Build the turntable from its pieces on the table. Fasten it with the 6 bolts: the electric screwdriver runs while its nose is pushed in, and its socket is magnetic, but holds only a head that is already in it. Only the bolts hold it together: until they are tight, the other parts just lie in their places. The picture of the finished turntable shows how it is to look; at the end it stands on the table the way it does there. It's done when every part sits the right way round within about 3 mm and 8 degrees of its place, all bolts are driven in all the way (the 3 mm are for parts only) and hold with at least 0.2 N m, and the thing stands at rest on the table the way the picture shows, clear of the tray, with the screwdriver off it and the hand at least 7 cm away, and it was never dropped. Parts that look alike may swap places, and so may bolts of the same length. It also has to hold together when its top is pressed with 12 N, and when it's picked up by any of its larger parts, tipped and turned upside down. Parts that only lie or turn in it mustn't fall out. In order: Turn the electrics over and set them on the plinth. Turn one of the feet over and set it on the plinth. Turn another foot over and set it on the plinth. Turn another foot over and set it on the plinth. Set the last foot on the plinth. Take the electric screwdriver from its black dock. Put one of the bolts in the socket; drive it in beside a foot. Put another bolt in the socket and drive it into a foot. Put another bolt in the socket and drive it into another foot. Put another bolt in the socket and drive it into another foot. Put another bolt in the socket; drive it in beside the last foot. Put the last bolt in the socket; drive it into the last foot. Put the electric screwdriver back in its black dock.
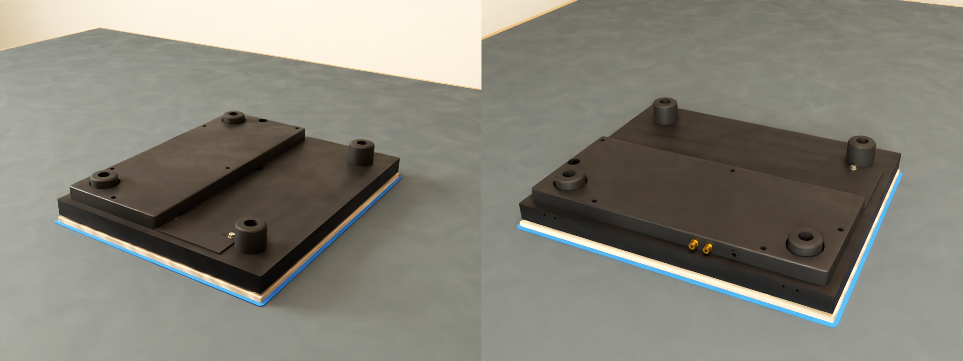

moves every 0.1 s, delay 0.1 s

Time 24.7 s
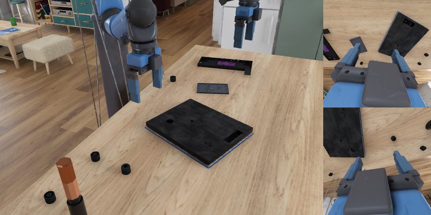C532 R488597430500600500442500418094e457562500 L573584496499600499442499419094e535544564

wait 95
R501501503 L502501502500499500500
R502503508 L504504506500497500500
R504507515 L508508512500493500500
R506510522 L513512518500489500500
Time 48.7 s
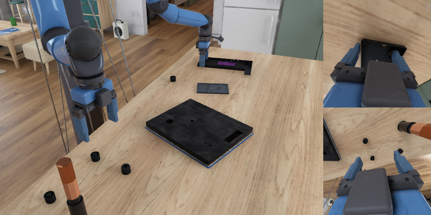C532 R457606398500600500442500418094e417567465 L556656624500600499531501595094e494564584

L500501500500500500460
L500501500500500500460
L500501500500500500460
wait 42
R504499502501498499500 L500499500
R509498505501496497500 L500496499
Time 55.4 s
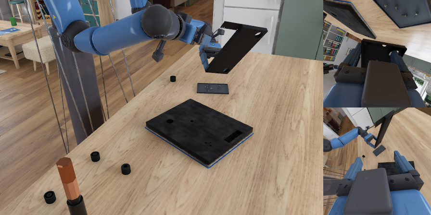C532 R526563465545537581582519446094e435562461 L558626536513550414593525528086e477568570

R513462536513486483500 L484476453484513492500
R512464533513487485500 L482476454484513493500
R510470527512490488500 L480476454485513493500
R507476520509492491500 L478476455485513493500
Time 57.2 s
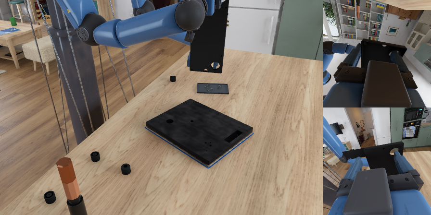C532 R533541485526500597597500474094e447557462 L535601490475500403597501475086e479568566

R500517501e500518500 L500516500e500518500
R500522500e500524500 L500522500e500524500
R500527500e500528500 L500527500e500528500
R500530500e500532500 L500530500e500532500
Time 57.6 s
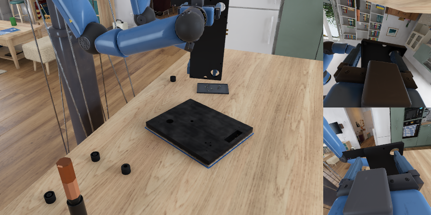C532 R533550485526500597597500474094e447564462 L535610490475500403597501475086e479575566

R499531500e501536500 L500531500e499537500
R499531500e502539499 L500531500e497541501
R500530500e503541499 L500529500e496543501
R500525500e504541498 L500526499e495544501
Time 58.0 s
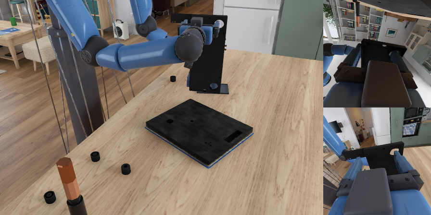C532 R533564485526500596596500474094e446575462 L535624490475500403597501475086e481585566

R500520500e504538498 L501520499e494541502
R500514500e504533498 L501514500e493536502
R500506500e504524498 L500507501e494527502
Le496517501
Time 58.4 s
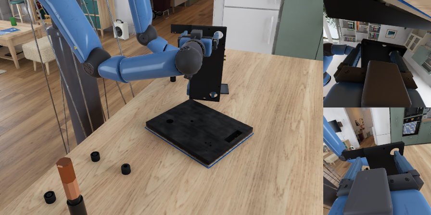C532 R533572485526500596596500474094e446585462 L535632490475500403597501475086e480595566

hold
hold
hold
hold
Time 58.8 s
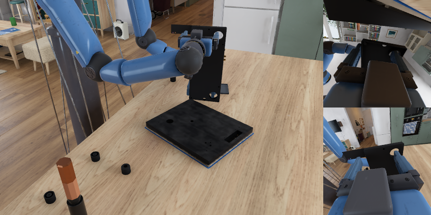C532 R533572485526500597597500474094e447588462 L535632490474500403597501474086e479599566

hold
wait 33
R501500501
R502501502
R503501504500499501500
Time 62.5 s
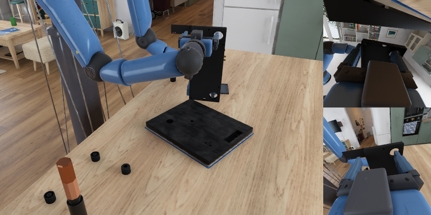C532 R534572486526500597597500474094e447588462 L535632490475500403597501475086e479599566

R504501506
R504501507 L500499500
R503502506
R502501506
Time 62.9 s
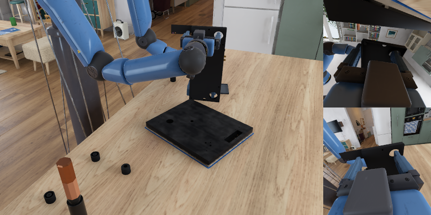C532 R535573488525500597597501475094e449588462 L535632490475500403597501475086e479599566

R501500506
R501499504
R500499503
hold
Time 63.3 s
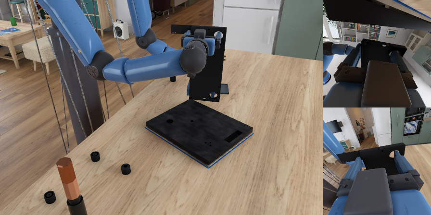C532 R536573490525501597597501475094e449588463 L535632490475500403597501475086e479599566

R500500500
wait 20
R500500501
R500500503
R500499504
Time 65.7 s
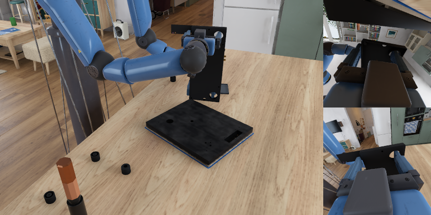C532 R536573490525501597597501475094e449588463 L535632490475500403597501475086e479599566

R500499503
R500499502500500500460
R500499501500500500460
R500499501500500500460
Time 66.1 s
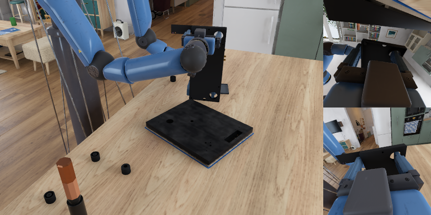C532 R536573492525501597597501475094e449588464 L535632490475500403597501475086e479599566

hold
R499499501500500500460
R499499500500500500460
R500500500501500500460
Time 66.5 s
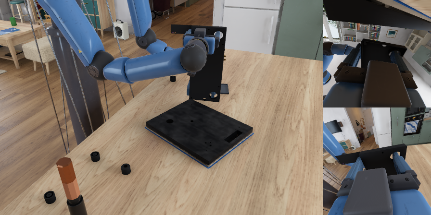C532 R536573492525501597597502475086e449588464 L535632490474500403597501474086e479599566

R500500500
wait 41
L500499500500500499514
hold
R500499500500500500500 L499500499
hold
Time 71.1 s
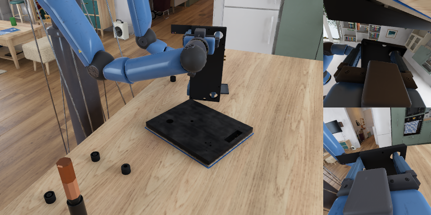C532 R536573492525500597597502475086e449588464 L535632490475500403597501475086e479599566

hold
hold
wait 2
L500499501
hold
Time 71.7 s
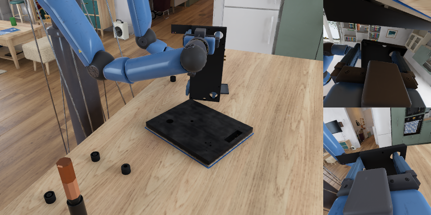C532 R536573492525500597597502475086e449588464 L535632490475500403597500475094e479599566

L500500503
L500501506
R500500500 L501501509
R501501499500500501500 L504500513
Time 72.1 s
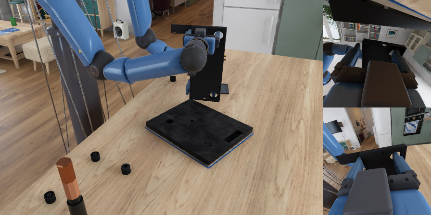C532 R536573492525500597597502475086e449588464 L536632492475500403597500475094e479599566

R504501497498501503500 L505500516502502498500
R508501495496503505500 L505501517505504494500
R512501493494505508500 L506502515509506490500
R515502490493507511500 L506503512513509486500
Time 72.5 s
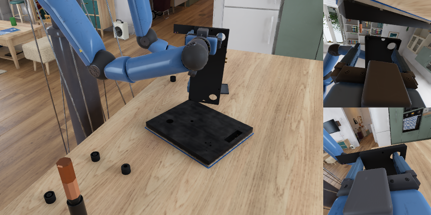C532 R539573490528506596596507472086e450587463 L538633499471507405595495471094e480599567

R517505486491509515500 L505504508516512483500
R519509482490511518500 L505505505519515480500
R519512480490511519500 L505505503522516478500
R516515479491512519500 L505506503524517478500
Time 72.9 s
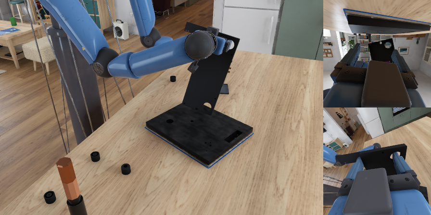C532 R547577483537526589587524457086e454584461 L540635502460540418584480450094e485598566

R513516478491513519500 L505506505525517479500
R511518479492513520500 L507504507525516480500
R508521479493513520500 L510503508526515480500
R505524479493513520500 L515502509526513479500
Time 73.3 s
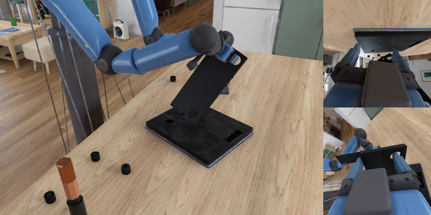C532 R553584474541549577566542438086e458581459 L543637504463578451561480423094e489597562

R503524479494514520500 L518501509525510479500
R501523479494514520500 L519499509523507479500
R500523479494514519500 L518498509518505482500
R498525481494515519500 L516498507513504486500
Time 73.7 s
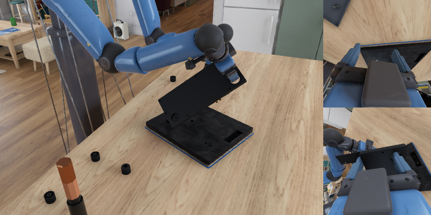C532 R554595464538567564537552423086e460579458 L550638507487598487545494411094e490596557

R497526482494515519500 L512498505509502490500
R496526483494516519500 L506498502505501494500
R494526482493516518500 L503499501
R493527482493516517500 L501500501501500499500
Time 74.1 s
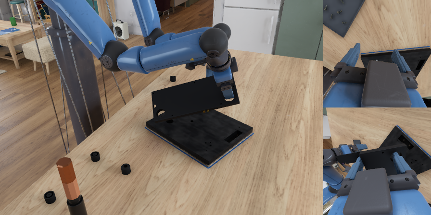C532 R552607456530582549502551414086e462577457 L555637509499600498541499409094e490596555

R493527483493517516500
R493527483492518516500
R494526482491518515500
R494527482490518514500
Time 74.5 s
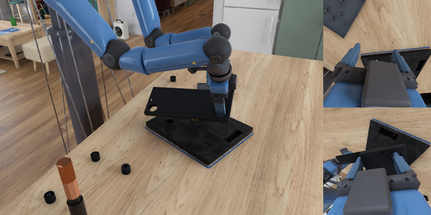C532 R549620448519592533467538413086e464577458 L555637509500600499541499409094e490596555

R493528483490518513500
R492528483489518512500
R492528484488517510500
R493527486489514508500
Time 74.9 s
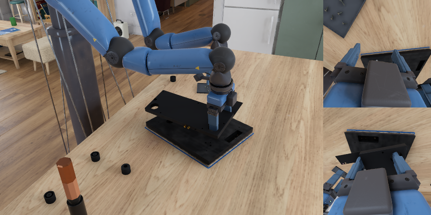C532 R546632440508599514439515422086e466575459 L555637509500600499541499409094e490596555

R494524489492511506500
R495520491494508505500
R496516494496504503500
R498511497498502501500
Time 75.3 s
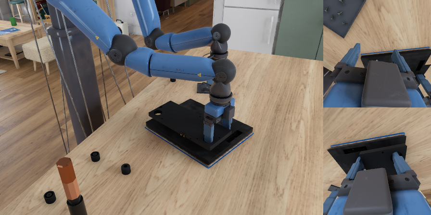C532 R544643436500600501427501432086e468573460 L555637509500600499541499409094e490596555

R499507499
hold
hold
hold
hold
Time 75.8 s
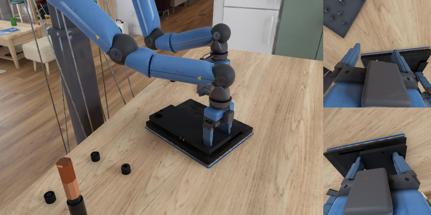C532 R543646435500600500426500433086e469573460 L555637509500600499541499409094e490596555

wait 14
R500500500
R499501500
R499503500
R499505500
R500504500
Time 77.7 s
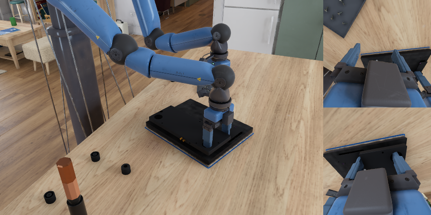C532 R543647435500600500426500433086e469573460 L555637509500600499541499409094e490596555

R500503499
hold
R499500500
hold
hold
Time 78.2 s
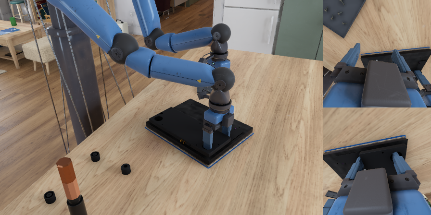C532 R543648435500600500426500433086e469572460 L555637509500600499541499409094e490596555

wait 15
R499500501
hold
R499500501
R500501501
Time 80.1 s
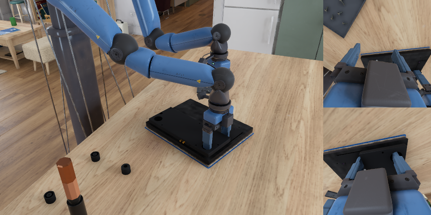C532 R543649435500600500426500433086e469573460 L555637509500600499541499409094e490596555

R500501500
R500501500
hold
R499501501
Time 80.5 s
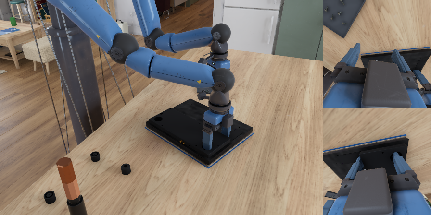C532 R543649435500600500426500433086e469572460 L555637509500600499541499409094e490596555

hold
hold
hold
hold
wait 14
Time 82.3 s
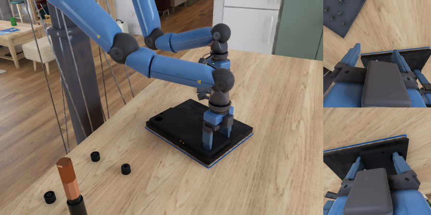C532 R543649435500600500426500433086e469572460 L555637509500600499541499409094e490596555

hold
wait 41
R499500500501499501514
R499500500501499501507
hold
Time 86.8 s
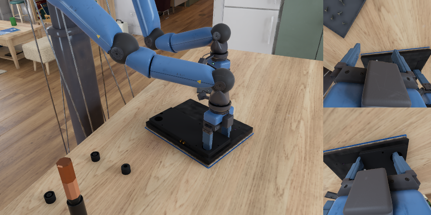C532 R543649435500600500426500433086e469572460 L555637509500600499541499409094e490596555

hold
hold
hold
hold
hold
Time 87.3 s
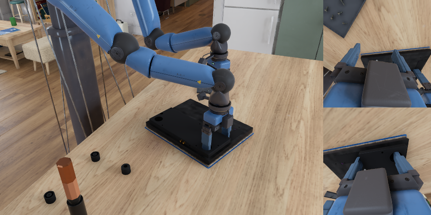C532 R543650435499600500426500432093e470572460 L555637509500600499541499409094e490596555

R500497500
R500494500
R500492500
R497489498500501500500
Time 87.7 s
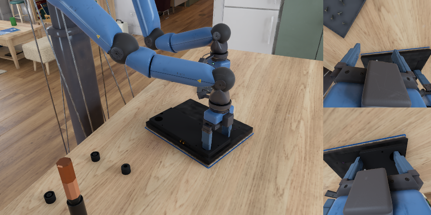C532 R543648435499600500426500432093e469572460 L555637509500600499541499409094e490596555

R494485495500501500460
R486484492500502500460
R479485489500504500460
R471489485500505500461
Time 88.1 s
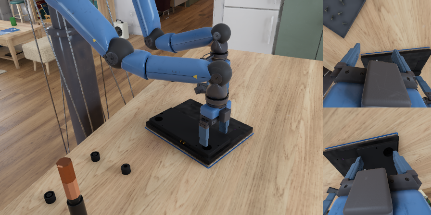C532 R539642432500600500425500434082e465576460 L555637509500600499541499409094e490596555

R465492481500506500500
R460497478500508500500
R459501476500508500500
R458503475500508501500
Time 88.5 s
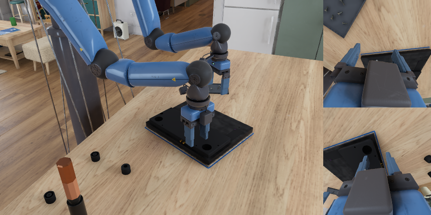C532 R523639424500600500418501443050e453585459 L555637509500600499541499409094e490596555

R456502476500509501500
R455502478500510501500
R455504480500510500500
R454504481500510500500
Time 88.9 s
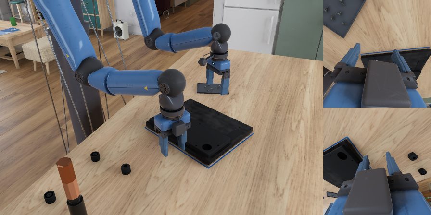C532 R503640414500600501411500455050e440591459 L555637509500600499541499409094e490596555

R453502481500510501500
R453502482499511501500
R454504483499512501500
R453504484500512500500
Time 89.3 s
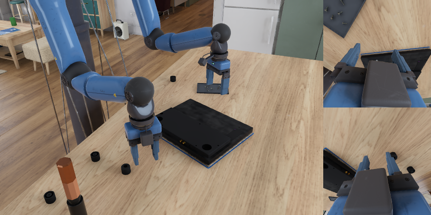C532 R482641406500600500405500470050e428595461 L555637509500600499541499409094e490596555

R452503484500512500500
R451502484500512501500
R452501484500513501500
R451501485500514501500
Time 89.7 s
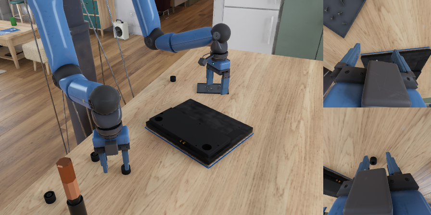C532 R461642399500600501401500488050e419597464 L555637509500600499541499409094e490596555

R450502486500514501500
R451503486500514500500
R453502485499514500500
R455503485499514501500
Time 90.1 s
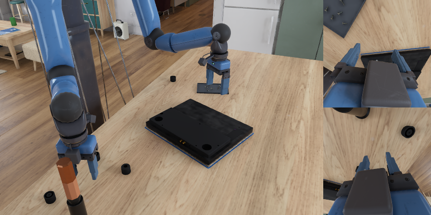C532 R439643393501600501400501510050e413598467 L555637509500600499541499409094e490596555

R457504485500513501500
R463503486500512501500
R470502488500510501500
R479501490500507501500
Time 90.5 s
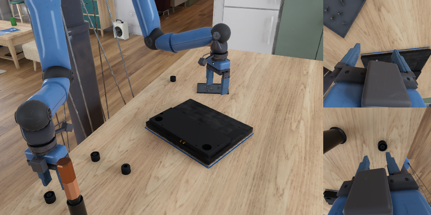C532 R422645387501600501404500529050e410598465 L555637509500600499541499409094e490596555

R486501493499504501500
R492501497499502500500
hold
hold
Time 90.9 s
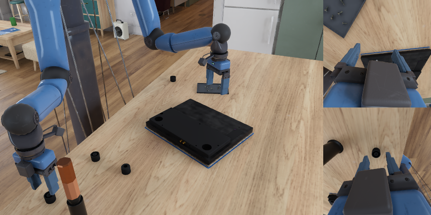C532 R416645385501600500406500534050e409598464 L555637509500600499541499409094e490596555

hold
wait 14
R500502499
R501505499
R501509499
